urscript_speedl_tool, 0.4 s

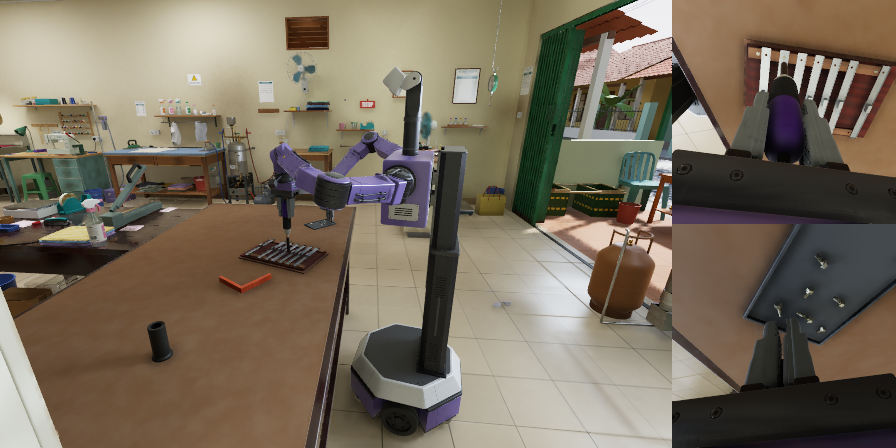R -34 551 1699, 5 95 32, -99 0 16, 8. L -185 356 1154, 0 100 1, -88 -1 48, 30. Base. Camera 581, 0 33 95, 100 0 0

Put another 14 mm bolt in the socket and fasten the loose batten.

speedl(in_tool([0.011, -0.001, 0.014, 0.01, 0.00, 0.02]), a=5) # right
rq_move(231) # right
speedl(in_tool([0.000, 0.000, 0.000, 0.00, 0.00, 0.00]), a=5) # left
rq_move(255) # left
set_base([0.000, 0.000, 0.000])
